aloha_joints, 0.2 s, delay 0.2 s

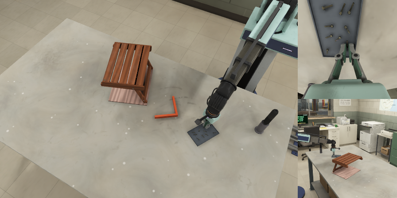R joints 7 76 103 105 -2 -74 18, 700 -81 19, 3 -1 -100, -42 -91 0, 6. Torso joints 675. Base. Camera 1379 -60 1177, -48 -27 -83, -50 87 0
[0.116, 1.331, 0.103, 0.105, -0.028, -1.299, 0.322, 0.06, 0.675, 0.000, 0.000, 0.000]

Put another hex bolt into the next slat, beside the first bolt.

[0.137, 1.404, 0.111, 0.113, -0.126, -1.410, 0.202, 0.00, 0.675, 0.000, 0.000, 0.000]
